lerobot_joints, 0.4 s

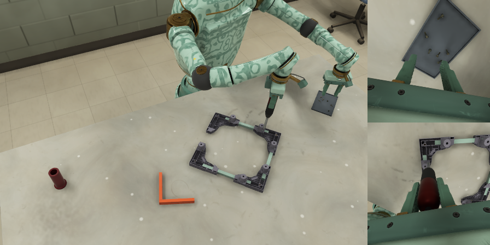R joints 97 26 -70 85 137 -139 -107, 563 -140 209, -1 -1 -100, 60 -80 0, 32. L joints 72 32 -53 70 101 -121 -158, 615 276 47, 0 -1 -100, -73 -69 0, 46. Torso joints 235. Base. Camera 1024 -966 1086, -51 42 -75, 63 78 0
{"right_j1.pos": 97.1, "right_j2.pos": 26.0, "right_j3.pos": -69.5, "right_j4.pos": 85.0, "right_j5.pos": 136.6, "right_j6.pos": -138.8, "right_j7.pos": -106.7, "right_grip.pos": 29, "left_j1.pos": 72.5, "left_j2.pos": 31.9, "left_j3.pos": -52.8, "left_j4.pos": 69.7, "left_j5.pos": 101.0, "left_j6.pos": -121.2, "left_j7.pos": -157.8, "left_grip.pos": 42, "t1.pos": 235.0, "forward.pos": 0.0, "left.pos": 0.0, "turn_left.pos": 0.0}

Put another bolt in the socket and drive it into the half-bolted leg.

{"right_j1.pos": 95.6, "right_j2.pos": 26.1, "right_j3.pos": -69.1, "right_j4.pos": 85.3, "right_j5.pos": 134.9, "right_j6.pos": -138.2, "right_j7.pos": -107.3, "right_grip.pos": 0, "left_j1.pos": 72.4, "left_j2.pos": 31.9, "left_j3.pos": -52.8, "left_j4.pos": 69.8, "left_j5.pos": 101.0, "left_j6.pos": -121.2, "left_j7.pos": -157.8, "left_grip.pos": 42, "t1.pos": 235.0, "forward.pos": 0.0, "left.pos": 0.1, "turn_left.pos": 0.0}
